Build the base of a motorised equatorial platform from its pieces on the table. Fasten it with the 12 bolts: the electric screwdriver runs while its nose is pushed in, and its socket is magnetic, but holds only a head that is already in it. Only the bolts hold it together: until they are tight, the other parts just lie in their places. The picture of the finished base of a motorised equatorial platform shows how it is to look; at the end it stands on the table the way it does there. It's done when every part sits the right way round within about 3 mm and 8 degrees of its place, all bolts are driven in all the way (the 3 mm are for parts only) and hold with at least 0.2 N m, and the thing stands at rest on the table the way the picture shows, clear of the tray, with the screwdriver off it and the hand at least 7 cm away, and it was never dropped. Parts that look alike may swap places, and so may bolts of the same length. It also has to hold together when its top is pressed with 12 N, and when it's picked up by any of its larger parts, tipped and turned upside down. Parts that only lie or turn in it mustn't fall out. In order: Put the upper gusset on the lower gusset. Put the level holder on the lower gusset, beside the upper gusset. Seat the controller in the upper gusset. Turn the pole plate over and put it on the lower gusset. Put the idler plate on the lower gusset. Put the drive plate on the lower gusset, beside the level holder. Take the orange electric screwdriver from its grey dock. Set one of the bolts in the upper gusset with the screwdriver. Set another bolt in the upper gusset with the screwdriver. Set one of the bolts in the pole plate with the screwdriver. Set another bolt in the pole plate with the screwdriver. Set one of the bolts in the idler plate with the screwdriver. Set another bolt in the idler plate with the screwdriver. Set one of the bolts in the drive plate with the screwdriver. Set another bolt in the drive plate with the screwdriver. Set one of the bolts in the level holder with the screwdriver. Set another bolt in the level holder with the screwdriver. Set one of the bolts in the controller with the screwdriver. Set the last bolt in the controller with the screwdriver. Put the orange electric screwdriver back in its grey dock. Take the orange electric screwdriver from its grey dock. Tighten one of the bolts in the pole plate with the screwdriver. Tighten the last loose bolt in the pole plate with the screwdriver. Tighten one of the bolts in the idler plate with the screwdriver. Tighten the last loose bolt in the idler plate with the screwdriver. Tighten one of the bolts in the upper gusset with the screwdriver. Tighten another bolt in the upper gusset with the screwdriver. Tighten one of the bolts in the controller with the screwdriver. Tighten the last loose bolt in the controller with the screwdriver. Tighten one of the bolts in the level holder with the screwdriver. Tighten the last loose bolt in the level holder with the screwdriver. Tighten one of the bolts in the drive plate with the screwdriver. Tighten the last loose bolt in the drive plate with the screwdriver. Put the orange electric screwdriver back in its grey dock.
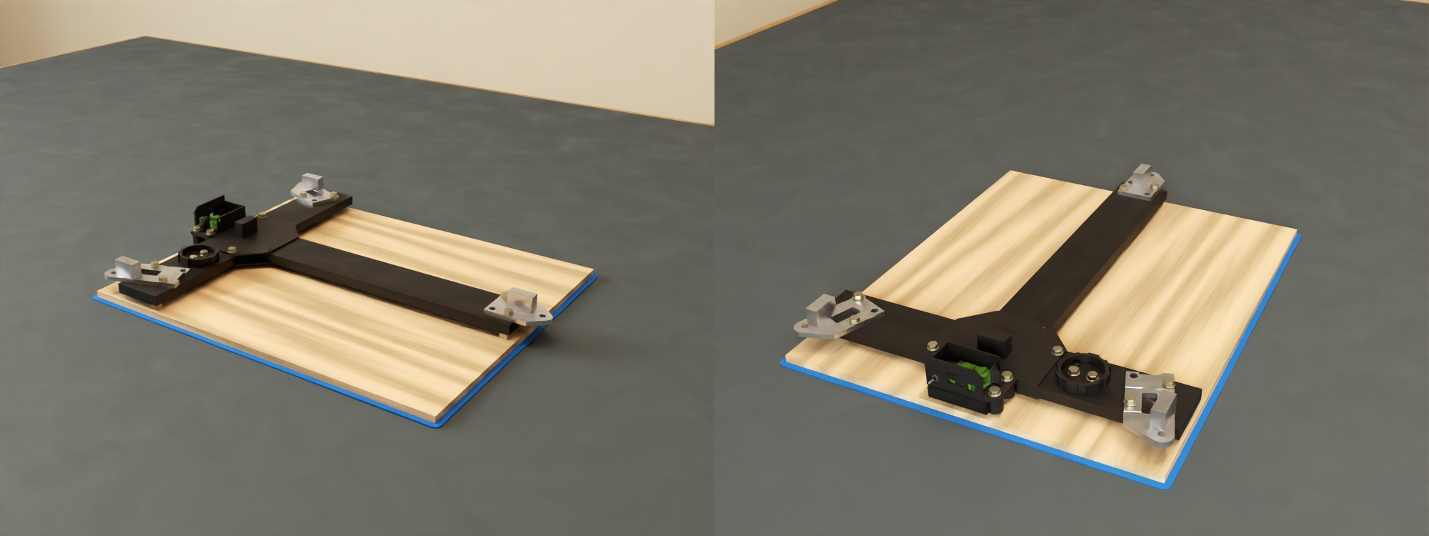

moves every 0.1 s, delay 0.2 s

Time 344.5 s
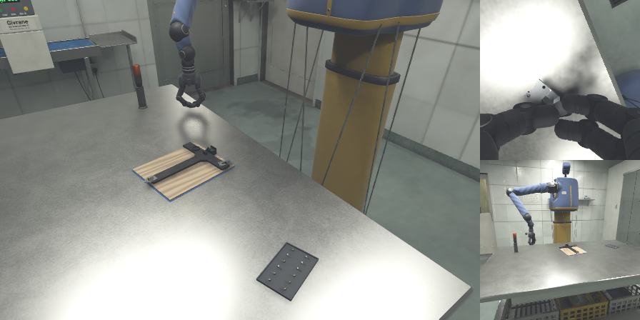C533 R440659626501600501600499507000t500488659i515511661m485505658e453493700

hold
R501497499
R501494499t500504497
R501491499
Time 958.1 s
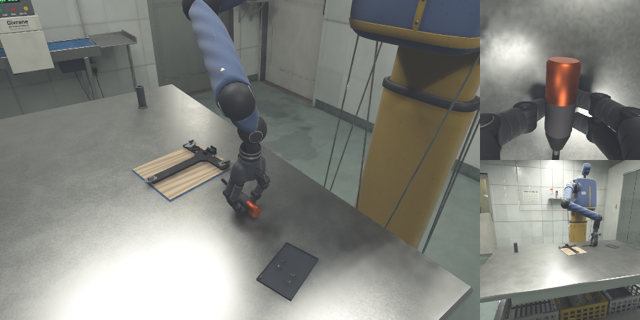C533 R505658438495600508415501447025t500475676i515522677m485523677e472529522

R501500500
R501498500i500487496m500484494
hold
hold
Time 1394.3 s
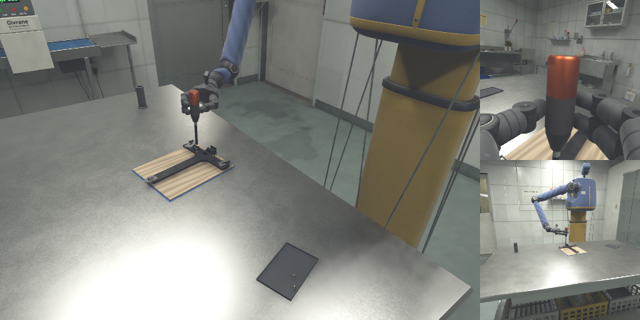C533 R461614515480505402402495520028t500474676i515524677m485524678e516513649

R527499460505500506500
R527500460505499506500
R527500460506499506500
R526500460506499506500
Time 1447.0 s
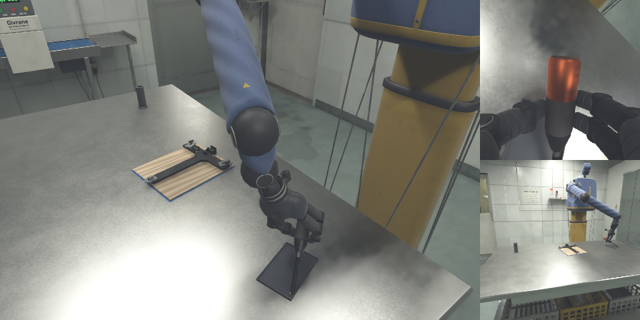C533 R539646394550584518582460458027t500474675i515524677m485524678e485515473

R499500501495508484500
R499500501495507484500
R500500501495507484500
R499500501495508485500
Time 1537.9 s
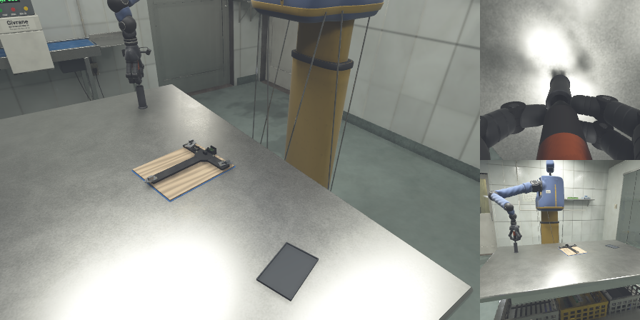C533 R375628635502600501496501400022t500476659i515520659m485521659e411506729

R501465498e494476501
R502467498e494475500
R501469499e494474500
R500476499
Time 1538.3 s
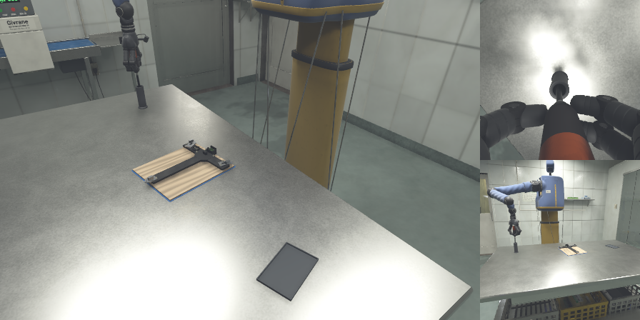C533 R375614635502600501496501400022t500476659i515520659m485521659e409496731

R501485499e497489499
R501492500
hold
Rm500492497
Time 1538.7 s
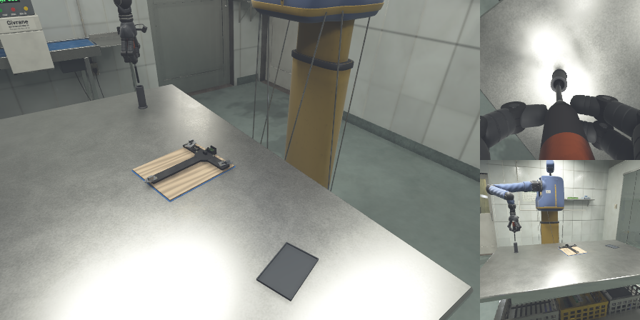C533 R375604634502600501496501400022t500476659i515520659m485521659e407487731

hold
hold
hold
hold
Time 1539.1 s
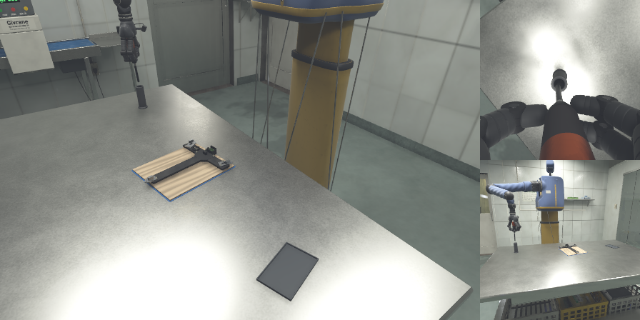C533 R374604635502600501496501400022t500476659i515520659m485521660e407487731

Rt500512494
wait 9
Rm500492497
hold
hold
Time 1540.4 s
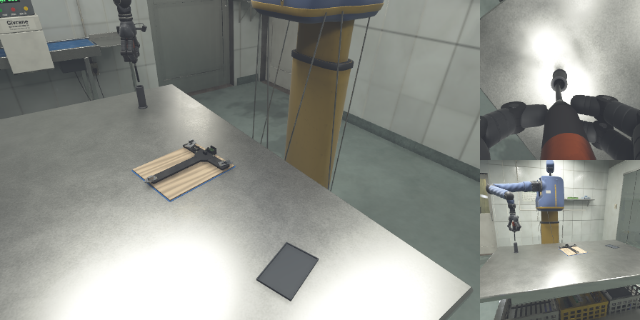C533 R374604635502600501496501400022t500476659i515520660m485521660e407488731

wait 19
R502497499
R503497495m500492497
R505497489e494496491
R507498481e490494484
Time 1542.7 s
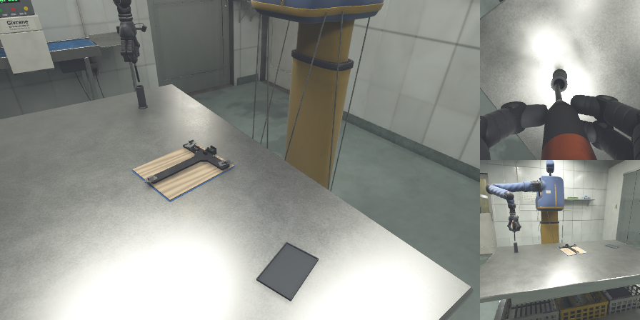C533 R374604635502600501496501400022t500476659i515520660m485521660e407488731

R508498472
R512499463e483497470
R515501456500499500500e480496463
R516501452e479494458
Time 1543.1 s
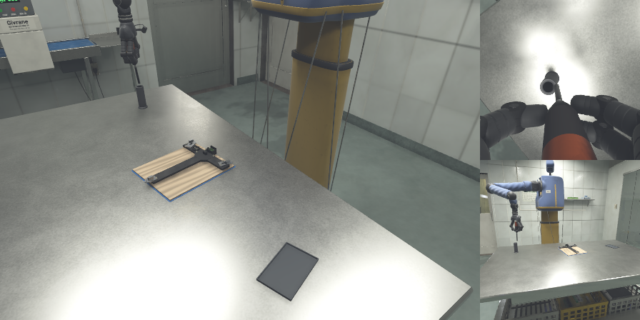C533 R377604625502600501496502400022t500476659i515520660m485521660e401486720

R517502452499498500500e482498458
R515503451499497500500
R515506451499498500500t500512494e486508456
R516506452499498500500e486498454
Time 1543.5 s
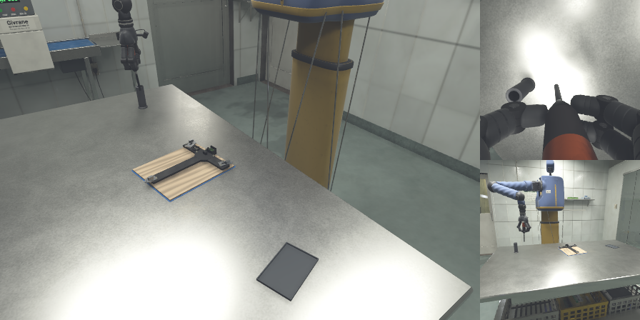C533 R383606607502600501498501400022t500476659i515521660m485521660e394485706

R516505453499497501500e488497454
R516505452499498501500
R518506451499498500500
R517504451498497500500e495509456
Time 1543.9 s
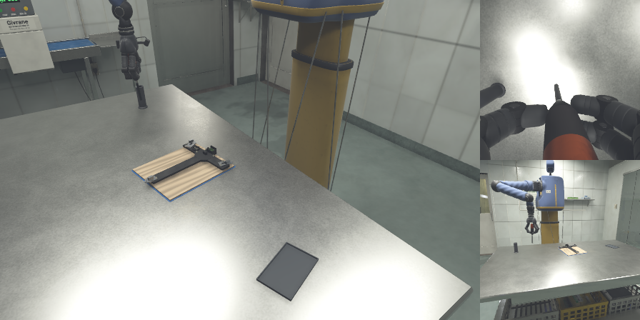C533 R389609585502600501502501400022t500476658i515521660m485521660e387485685

R516504452
R515504452499498501500
R516504451499497501500
R516505452e503508455
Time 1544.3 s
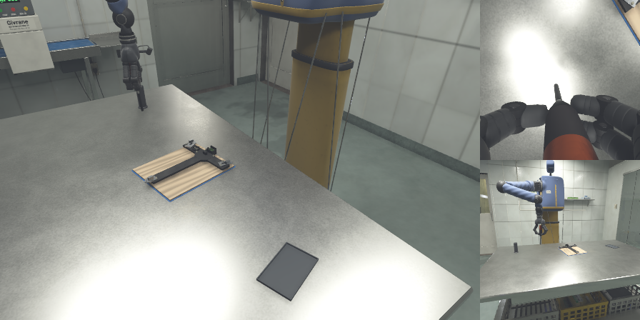C533 R396613561502600500505499400022t500476658i515521660m485521660e385491659

R515505453499498501500
R516504453498497501500
R517505453e507509457
R517505451498498500500
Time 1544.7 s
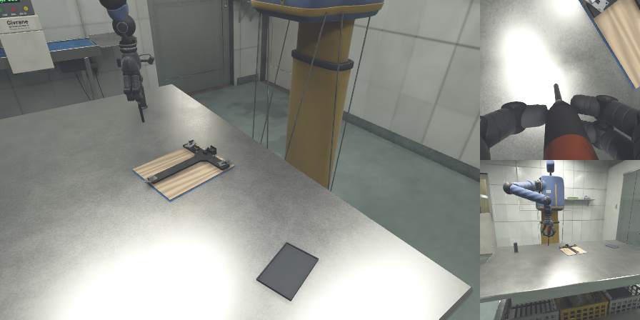C533 R402617540502600499509499400022t500476658i515521660m485521660e387494639

R517504450499497500500
R517504450499497501500
R517504450e515506453
R517504451499498501500
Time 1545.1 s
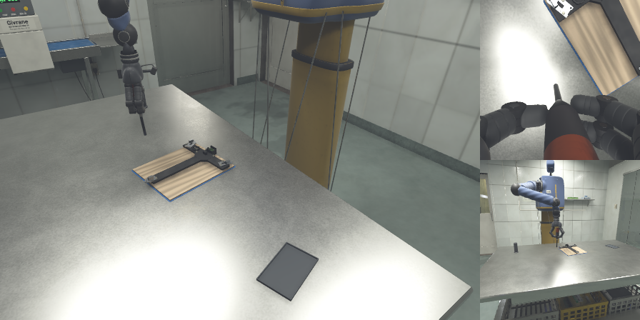C533 R408619521502600498512498401022t500476658i515521660m485521660e390497623

R517503452498497501500
R517505453
R516506454499498501500e523506456
R515506457499497501500
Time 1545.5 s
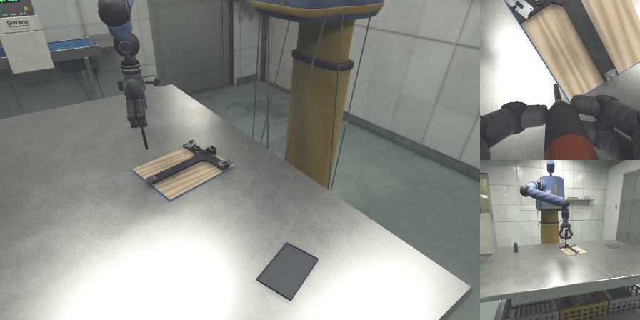C533 R415622499502600497516497401022t500477658i515521660m485521660e397500602

R513506460
R511506469498499501500
R509505478498499501500
R505504489
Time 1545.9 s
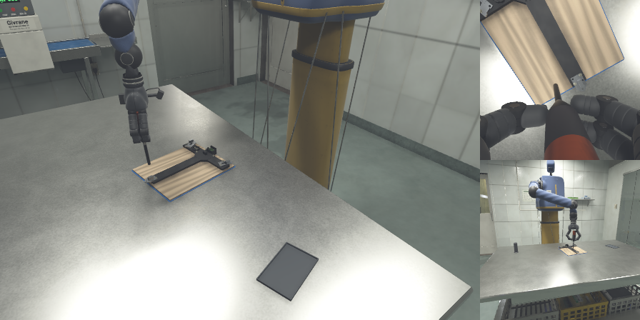C533 R421626480502600496519496402022t500477658i515521660m485521660e407503584

R503502495
hold
hold
R501498500
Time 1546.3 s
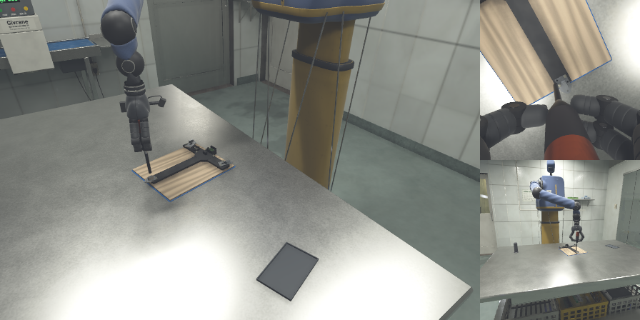C533 R423629473501600495520495402022t500477658i515521660m485521660e412505578

hold
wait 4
Ri500489496
hold
hold
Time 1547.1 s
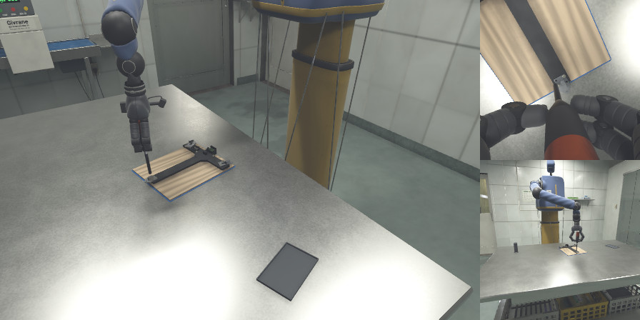C533 R423629473501600495520495402022t500477658i515521660m485521660e411505579

hold
hold
R501501500498500500500
R501504499496499501500
R501505499496499501500i500489495
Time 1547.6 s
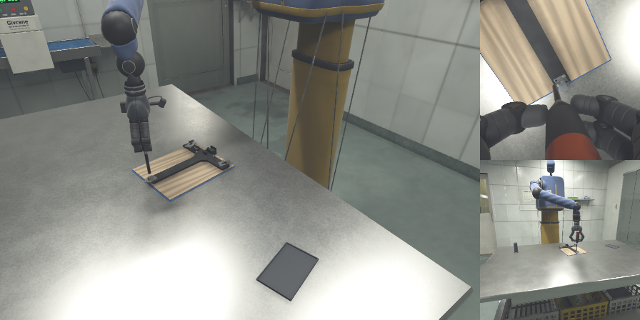C533 R423629473501600495520495402022t500477658i515521660m485521660e411505579

R500504500
R501505501
R502506500
hold
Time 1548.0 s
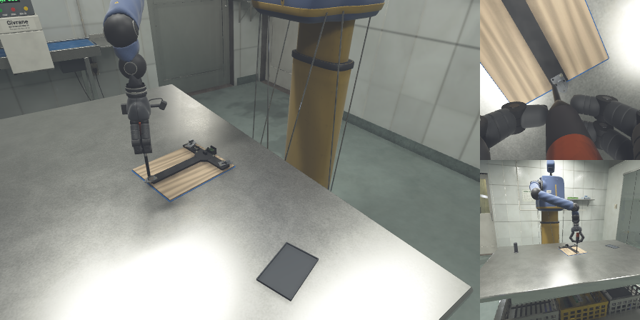C533 R423631472500600490521490403022t500477658i515520660m485521660e410507582

R501504501t500511495
R500505501
R500505501
R500505502
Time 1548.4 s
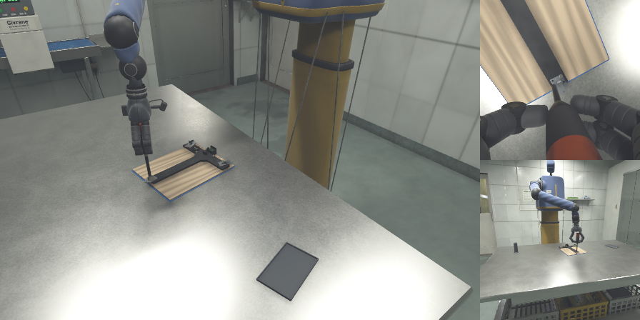C533 R423632472501600490521490403021t500477658i515520660m485521660e411507581

R501506502
hold
R501504501
R501505501
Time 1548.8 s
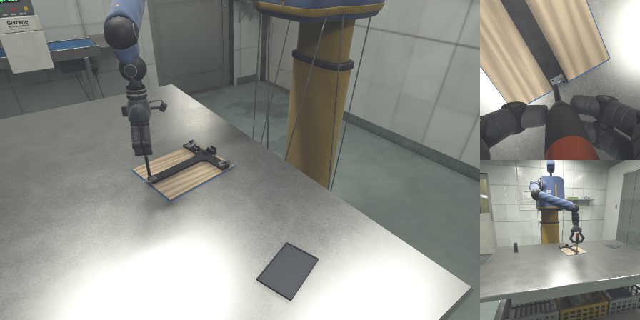C533 R423633472501599490521490403021t500477658i515520659m485521660e411508582

hold
R501506502
hold
hold
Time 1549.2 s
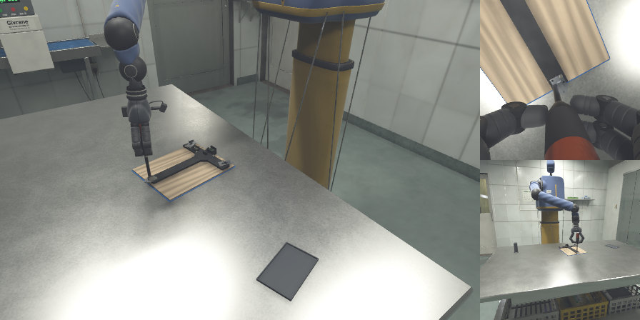C533 R423633472501599490521490403021t500477657i515520659m485521660e411508581

R501506501
hold
hold
R501506502
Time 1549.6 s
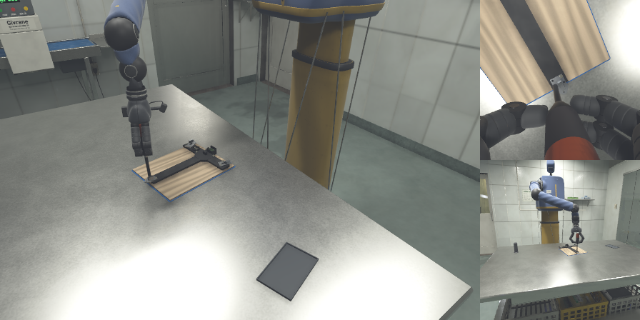C533 R423633472501599490521490403021t500477657i515520659m485521660e411508581

hold
hold
hold
Re517557514
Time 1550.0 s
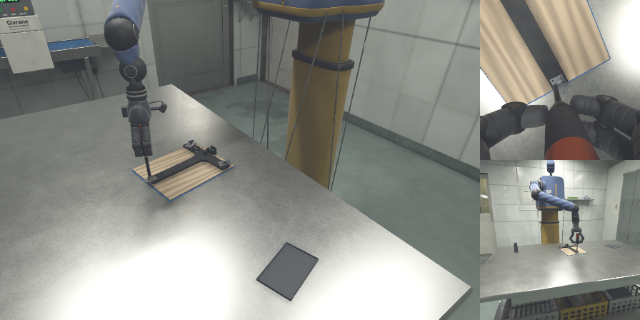C533 R423633472501599490521490403021t500477657i515520659m485521660e411508581

R501507501
hold
R501506502
Rt500511495m500490495
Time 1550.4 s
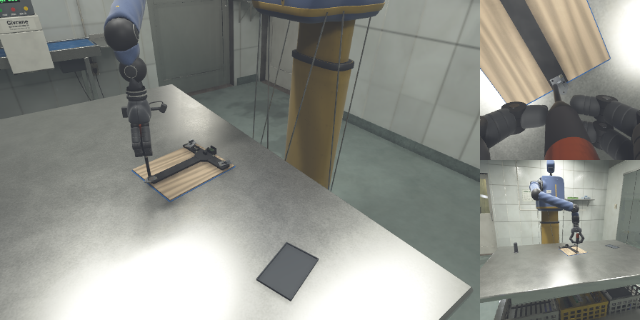C533 R423633472501599490521490403021t500477657i515519659m485521660e411508581

hold
R501506501
hold
hold
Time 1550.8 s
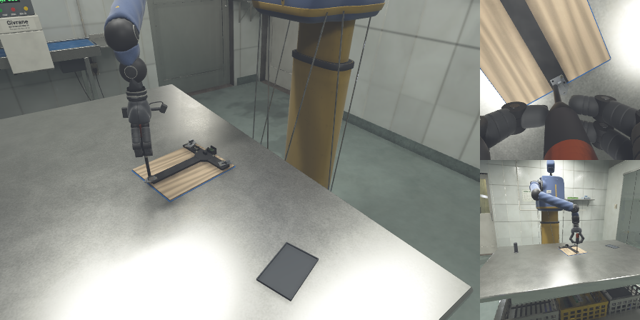C533 R423634472501599490521490403020t500477657i515519659m485521660e411509581

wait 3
Re506523504
Ri500491496
hold
R501503501
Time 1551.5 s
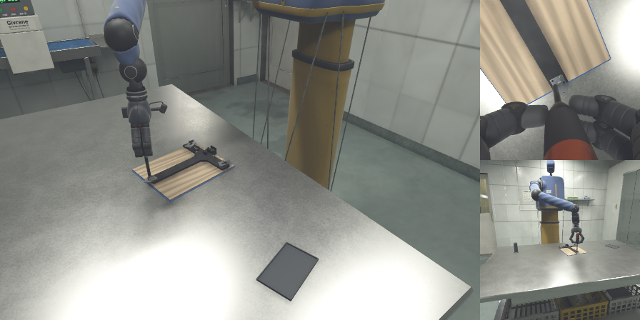C533 R423634472501600490521490403020t500477657i515519659m485521660e412512582

R501499502
R501494502
R501490502
R502489501
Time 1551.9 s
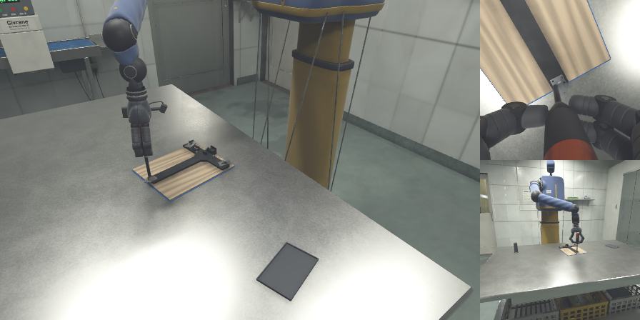C533 R423633472501599490521490403020t500477658i515519659m485521660e411513584

R503486500t500511494
R507488500501501500500
R510489498
R513494496
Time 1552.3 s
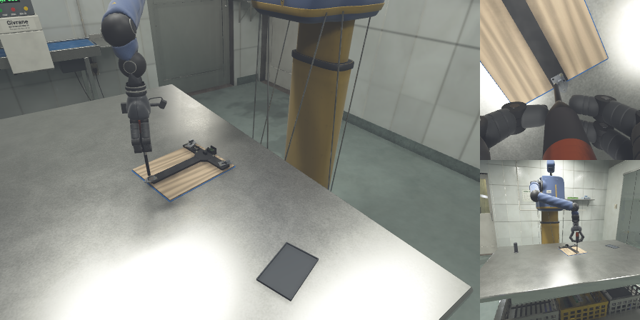C533 R423629473500599490520490403021t500477658i515519659m485521660e410511584

R513500496
R510504498
R505504500
R503502500
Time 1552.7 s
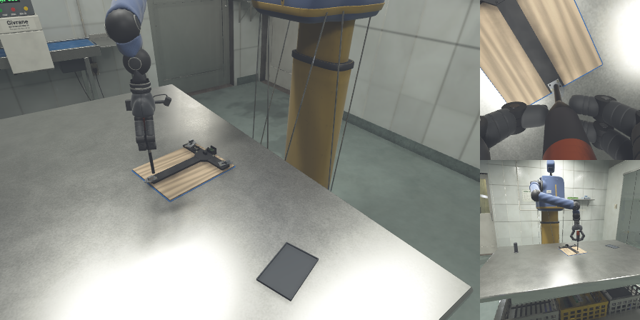C533 R427628472501600491520491402021t500477658i515519659m485521660e411511582

hold
R501498500
hold
hold
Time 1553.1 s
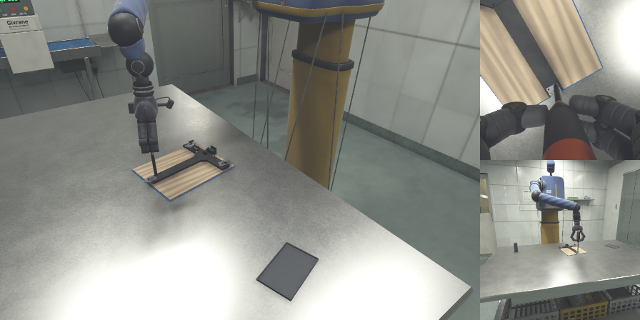C533 R429629471501600491520491402021t500477658i515519659m485521660e412512582

hold
hold
hold
hold
hold
hold
hold
hold
hold
Ri500491496
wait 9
R502501499
R503504498501500501500
R503505498
R503504499
R502505500t500511494
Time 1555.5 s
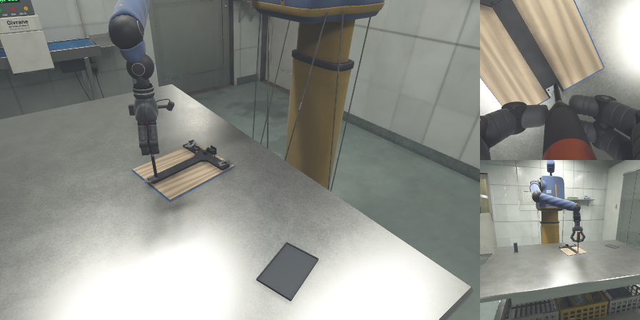C533 R429631471500600492520492402021t500477658i515519659m485521660e413513581

R501505500
R501504500
R502505501
R502504501
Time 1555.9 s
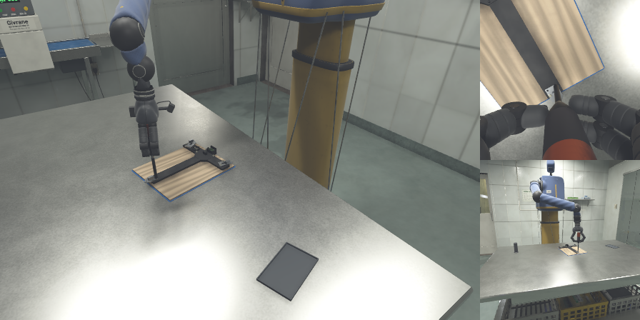C533 R429632471500600491520492402020t500477658i515519659m485521660e414514580

R502504501
R502505501
R502505501
R502505501
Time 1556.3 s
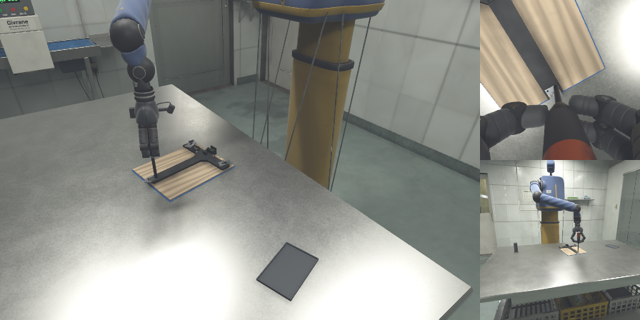C533 R429633471500600491520492402020t500477658i515519659m485521660e414514580

R502506501
hold
R502506501
hold
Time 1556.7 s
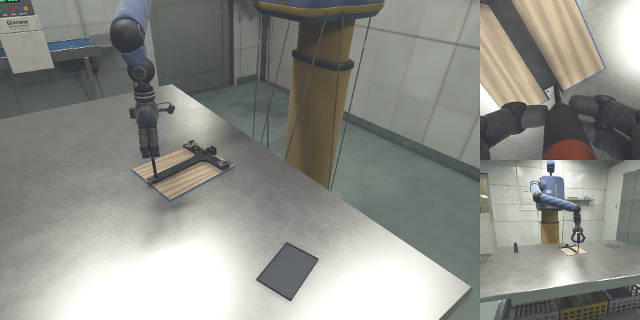C533 R429633471500600492520492402020t500477657i515519659m485521660e414514580

R502506501
hold
hold
R502506501
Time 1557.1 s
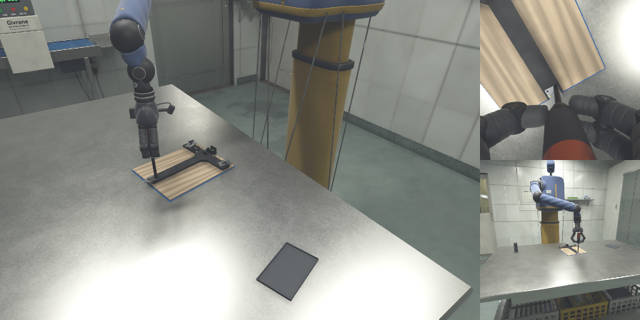C533 R429633470500600492520492402020t500477657i515519659m485521660e415514579

hold
hold
hold
R502506502
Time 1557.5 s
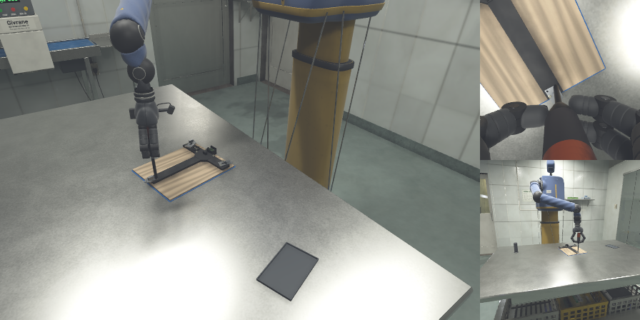C533 R429634470500600492520492402020t500477657i515519659m485521660e415514579

hold
Re515550515
R502506501
Ri500492497m500491496
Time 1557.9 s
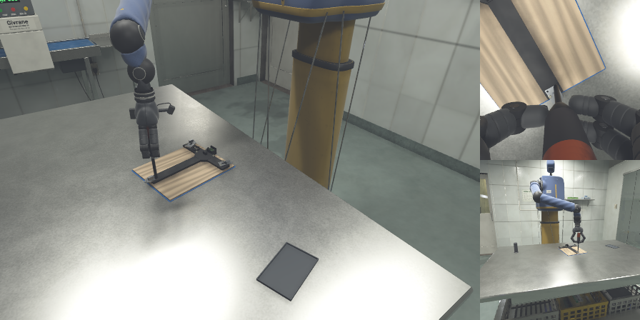C533 R429633470499600492520492402020t500477658i515519659m485521660e415514579

hold
R502506501i500492496m500490495
R502507501
hold
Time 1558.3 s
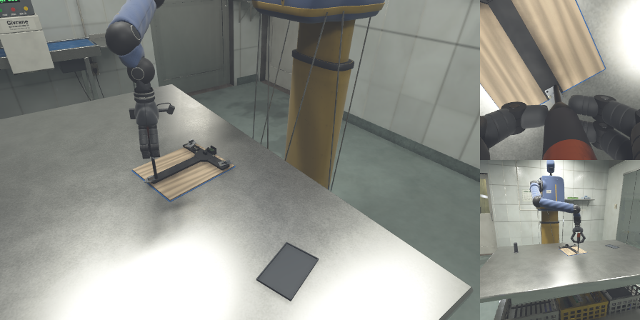C533 R429634471500600491520492402020t500477657i515518659m485521660e418526583

hold
hold
R502506501
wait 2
Re506513503
hold
